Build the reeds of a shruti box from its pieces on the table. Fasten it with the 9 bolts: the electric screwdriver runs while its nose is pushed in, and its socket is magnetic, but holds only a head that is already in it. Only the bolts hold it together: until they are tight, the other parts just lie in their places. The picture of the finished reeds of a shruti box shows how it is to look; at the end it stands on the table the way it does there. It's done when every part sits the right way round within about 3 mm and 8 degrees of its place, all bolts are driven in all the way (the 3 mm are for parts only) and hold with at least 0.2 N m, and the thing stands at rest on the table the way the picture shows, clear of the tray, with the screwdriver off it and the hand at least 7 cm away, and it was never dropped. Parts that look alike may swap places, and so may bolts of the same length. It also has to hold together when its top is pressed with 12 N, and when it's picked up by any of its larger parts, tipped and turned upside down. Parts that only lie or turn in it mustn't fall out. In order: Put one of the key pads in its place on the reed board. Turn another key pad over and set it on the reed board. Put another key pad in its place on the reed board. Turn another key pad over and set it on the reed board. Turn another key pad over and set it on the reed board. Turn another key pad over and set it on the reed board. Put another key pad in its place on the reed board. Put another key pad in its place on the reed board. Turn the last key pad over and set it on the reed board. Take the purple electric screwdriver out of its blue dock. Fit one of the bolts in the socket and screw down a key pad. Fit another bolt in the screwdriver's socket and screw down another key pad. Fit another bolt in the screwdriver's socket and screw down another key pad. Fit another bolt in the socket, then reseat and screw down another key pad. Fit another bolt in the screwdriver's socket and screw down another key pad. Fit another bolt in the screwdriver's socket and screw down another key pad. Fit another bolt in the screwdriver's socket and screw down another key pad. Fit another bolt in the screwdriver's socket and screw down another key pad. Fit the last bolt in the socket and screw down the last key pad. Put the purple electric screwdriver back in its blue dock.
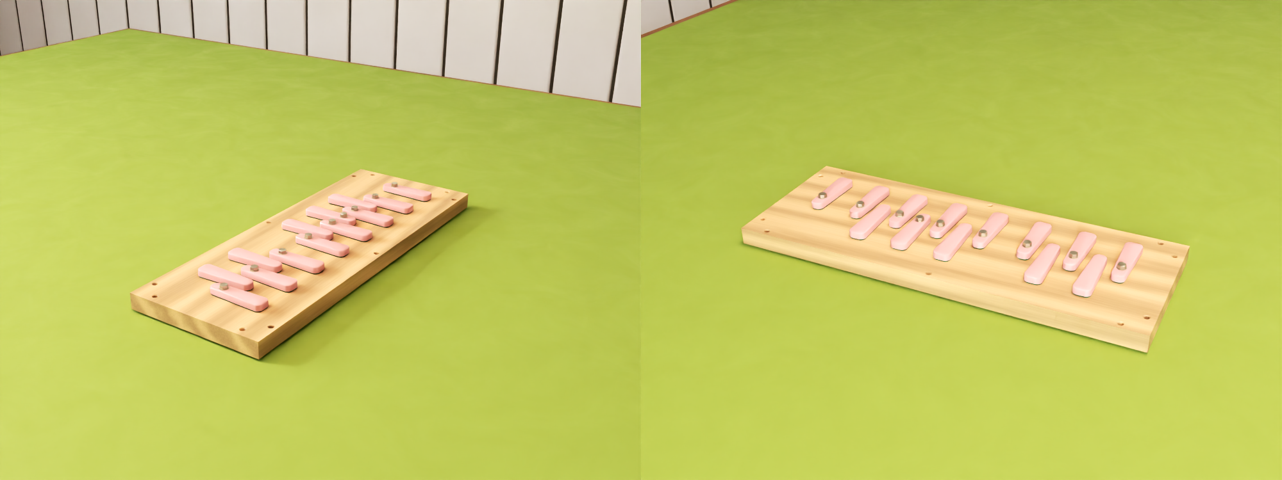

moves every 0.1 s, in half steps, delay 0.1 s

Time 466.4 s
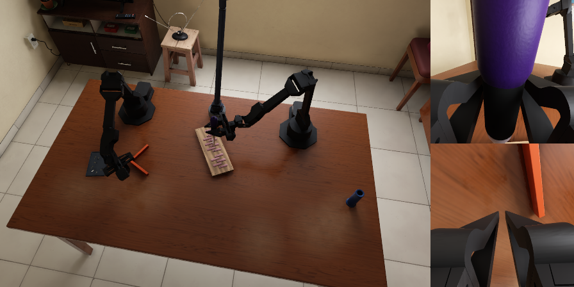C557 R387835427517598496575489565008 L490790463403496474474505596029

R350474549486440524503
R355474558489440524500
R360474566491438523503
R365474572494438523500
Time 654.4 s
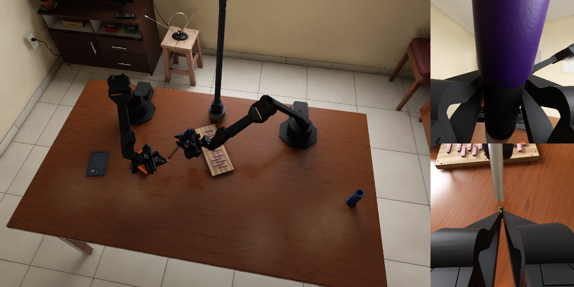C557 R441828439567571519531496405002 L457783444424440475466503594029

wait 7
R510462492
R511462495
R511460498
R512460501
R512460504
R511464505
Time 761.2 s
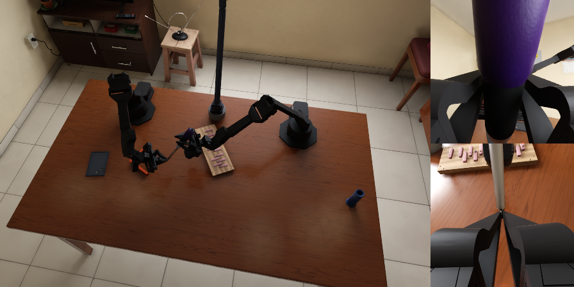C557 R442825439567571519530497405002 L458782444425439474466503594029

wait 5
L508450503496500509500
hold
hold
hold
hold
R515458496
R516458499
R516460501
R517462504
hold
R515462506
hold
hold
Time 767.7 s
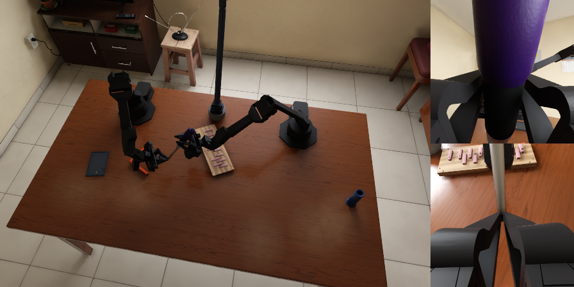C557 R443824440568571518530496405002 L458782444424440475466503594029

hold
hold
R509466497
L509450501496500512500
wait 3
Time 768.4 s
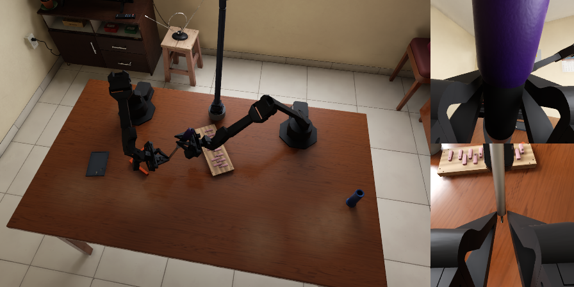C557 R444823440568571518530496405013 L458782444424440475466503594029

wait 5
R507472497492498497500 L509446501
R497492493494500498500 L515434506
R495512497497502498503 L519420515498502511500
R514516507496504502500 L523416533498506503500
R542516527498508506494 L525410556501510496500
R579510552499510512500 L525418587505516486500
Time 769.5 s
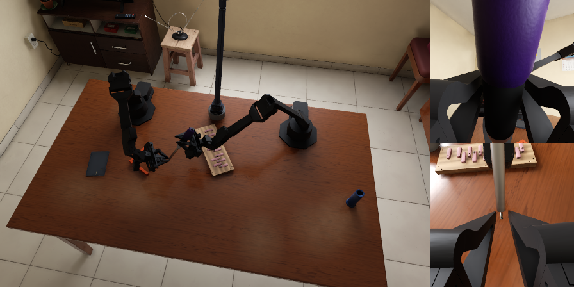C557 R444826440567572516528495404016 L459781445422442475467503594029

R609502578498510513496 L525434612506520477500
R621492593495510511500 L534450628508522471500
R615492601493512510500 L544460630507522468500
R604492606492516509500 L559472623505522467500
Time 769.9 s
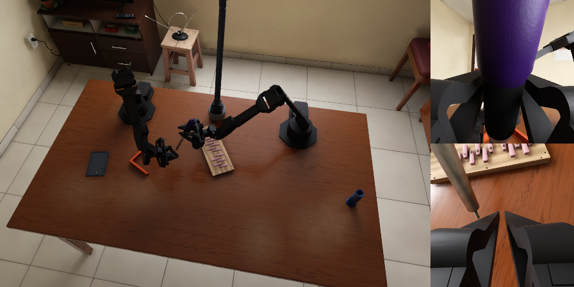C557 R459831452562577514522500403007 L461781460411459480476504597029

R596492615493516507500 L570480614505520467500
R585490619491516503500 L578486602504518469500
R576490623491516503497 L579490593505516472500
R563488621488516499500 L572492579502514480500
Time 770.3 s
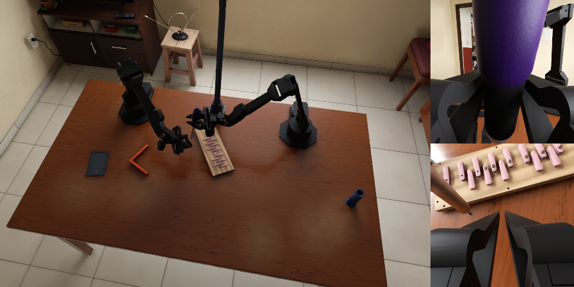C557 R474833470558581508513500401005 L470786478402482489488505599029

R553492617489516498500 L560496561502510487500
R543504603492512497500 L542506541499506494500
R537516581495510497500 L527510524500502500500
R535512548496506495500 L517500514
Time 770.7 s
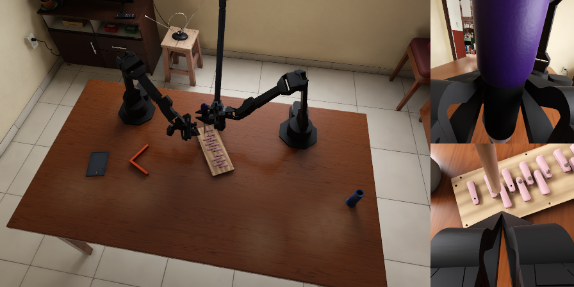C557 R482836488557582500505497400000 L479793487400496494494505600029

R532504520495504494500 L510488510
R527504504496502495500
R518502498 L504482505
hold
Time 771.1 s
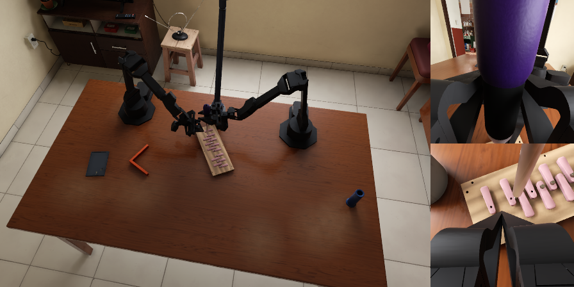C557 R485839493558582498503495400000 L481795488400496494494504600029

R514490497
hold
hold
hold
hold
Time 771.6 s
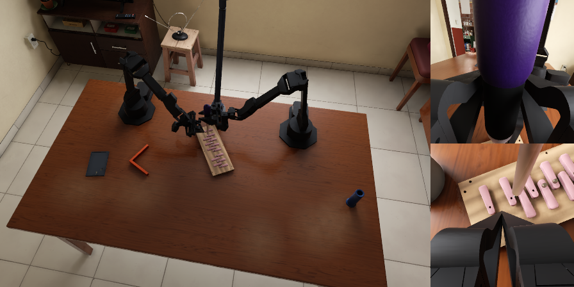C557 R485839492558582498503495400000 L481795488400496494494504600029

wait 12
R511490498 L499480504
R510496500 L501484506
R507502500 L502490508
R502510504 L502492511
R500516507 L502490511
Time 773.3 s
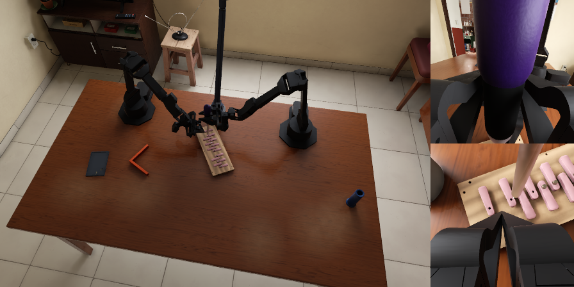C557 R486840492559581498503494400000 L481796488400496494493504600029

R498516506
R501510506
hold
hold
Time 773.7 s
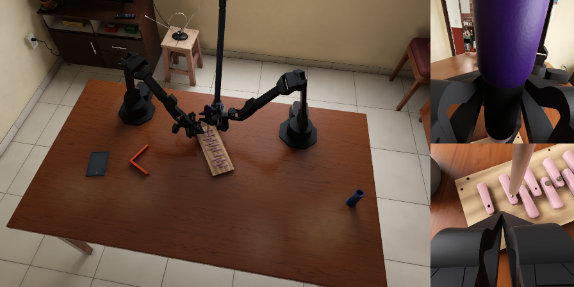C557 R486842492559580497503494400000 L481798489400496494493504600029

hold
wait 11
L499480502
L499482502
L501484503
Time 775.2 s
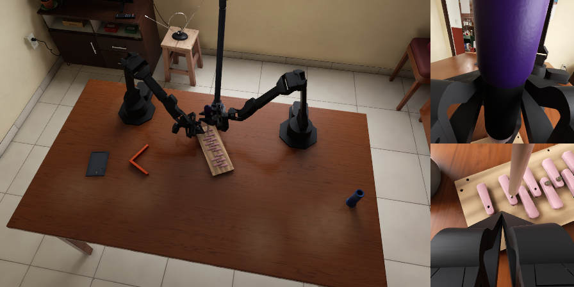C557 R486842492560580497503494400000 L481798489400496494494504600029

L501486503
L501486503
L499484502
L499484502
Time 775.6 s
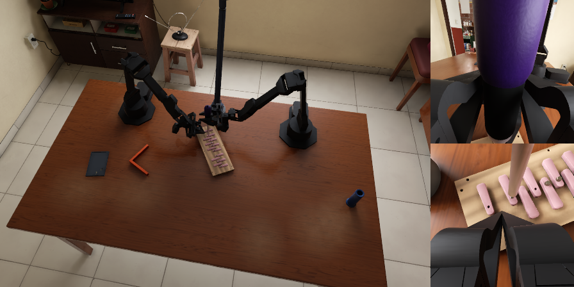C557 R486842492560580497503494400000 L481798489400495494494504600029

hold
hold
hold
hold
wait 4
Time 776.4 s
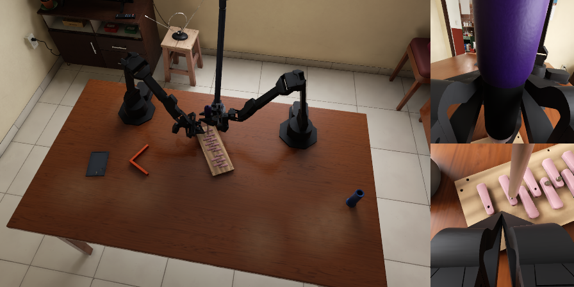C557 R486842492560580497502494400000 L481798489400495494494504600029

hold
hold
hold
hold
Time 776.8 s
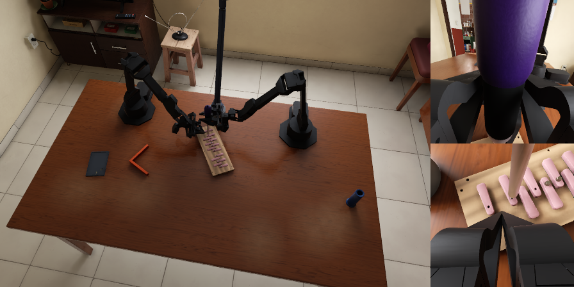C557 R486842492560580497502494400000 L481798489400495494494504600029

hold
hold
hold
L500486500
hold
hold
hold
L500488500
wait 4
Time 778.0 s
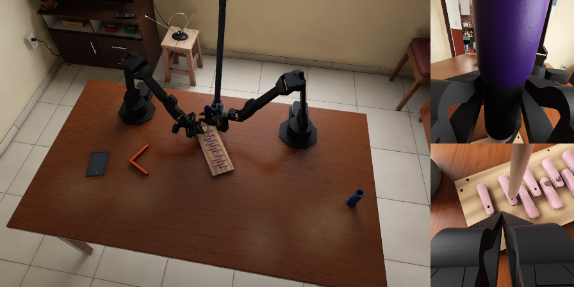C557 R486842492560580497502494400000 L482798489400494494494505600029

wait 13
L500490500
hold
hold
L503492499
hold
hold
L501494498
hold
hold
hold
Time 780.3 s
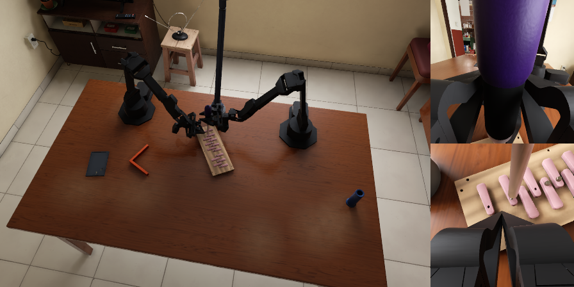C557 R486842492560580497502494400000 L482798489400493494494505600029

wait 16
L501496498
L503496499
hold
L504498501
hold
hold
L503500499
hold
hold
hold
hold
hold
hold
hold
hold
hold
hold
hold
hold
hold
hold
hold
L503500499
hold
hold
L504500501
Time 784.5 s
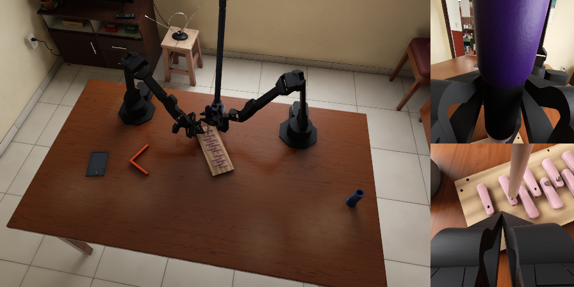C557 R486842492560580497502494400000 L482798489400493494494505600029

hold
hold
L503502499
hold
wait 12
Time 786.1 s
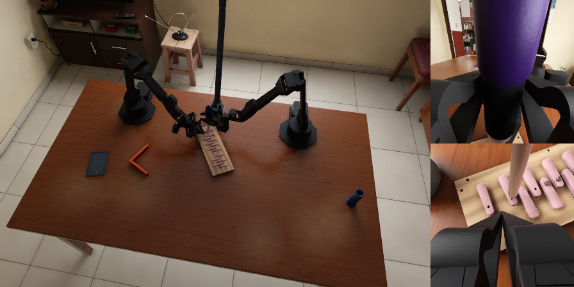C557 R486842492560580497502494400000 L482798489400492494494505600029

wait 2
L500500500
L497492498
L493480495
L488464492
L485450490
L485442487
L487434487
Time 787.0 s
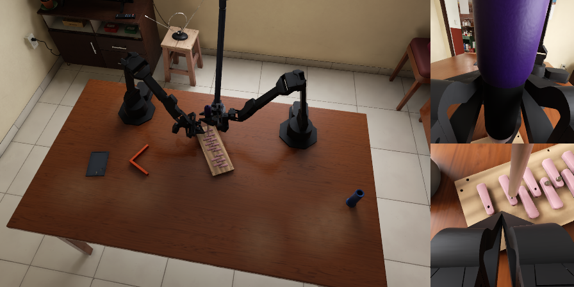C557 R486842492560580497502494400000 L481799489400497495494505600029

L494434491
L501444496
L507458500
L511468502
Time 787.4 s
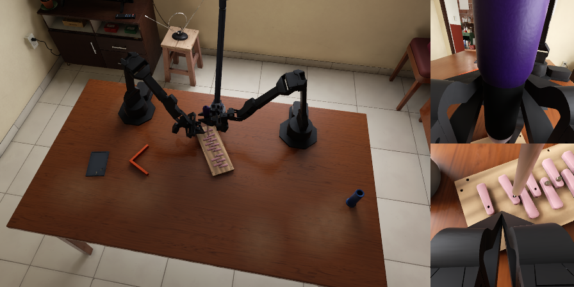C557 R486842492560580497502494400000 L480798488400498494494505600029

L512478504
L511482505
hold
hold
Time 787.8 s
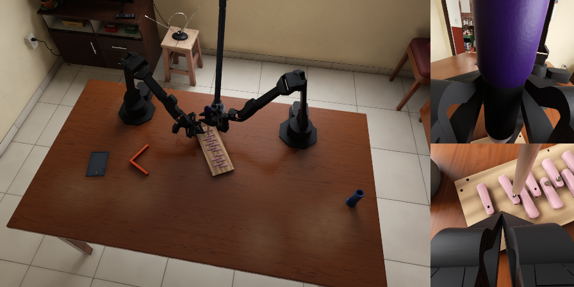C557 R486842492560580497502494400000 L482798488400496494493504600029

hold
hold
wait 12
L497478505
L494478505
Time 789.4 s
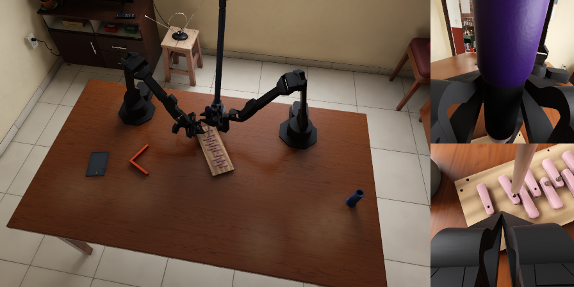C557 R486842492560580497502494400000 L482798488400496494493504600029

L492476504
L489476505
hold
hold
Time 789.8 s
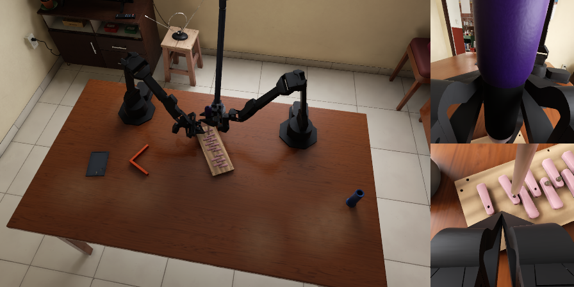C557 R486842492560580497502494400000 L482799488400496494493504600029

hold
L492472504
hold
hold
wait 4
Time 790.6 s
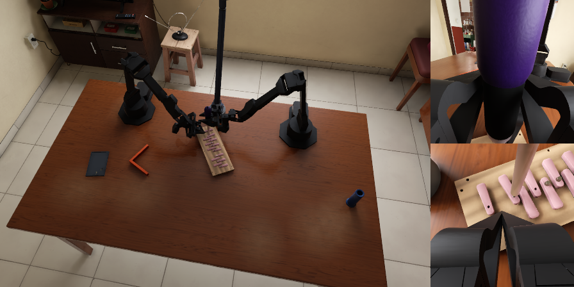C557 R486842492560580497502494400000 L482799488400496494493504600029

hold
hold
L494470505
hold
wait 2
